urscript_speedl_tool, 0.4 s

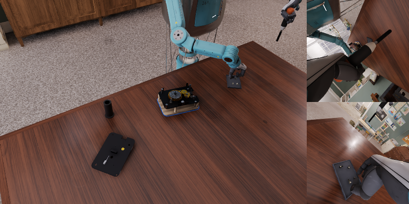R 472 893 1060, -4 100 -1, 93 4 36, 6, tips 18 32 106, 18 62 108, 6 43 74. L 784 639 1258, 14 26 -95, 97 -21 9, 0, tips 36 -64 103, 19 -34 74, 5 -34 72. Base. Camera 1698, 0 72 70, 100 0 0

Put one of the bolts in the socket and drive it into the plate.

speedl(in_tool([0.001, 0.000, 0.072, 0.01, -0.01, 0.02]), a=5) # right
rq_move(240) # right
set_thumb([0.000, 0.000, 0.000]) # right
set_index([0.000, 0.000, 0.000]) # right
set_middle([0.000, 0.000, 0.000]) # right
speedl(in_tool([0.000, 0.000, 0.000, 0.00, 0.00, 0.00]), a=5) # left
rq_move(255) # left
set_thumb([0.000, 0.000, 0.000]) # left
set_index([0.000, 0.000, 0.000]) # left
set_middle([0.000, 0.000, 0.000]) # left
set_base([0.000, 0.000, 0.000])
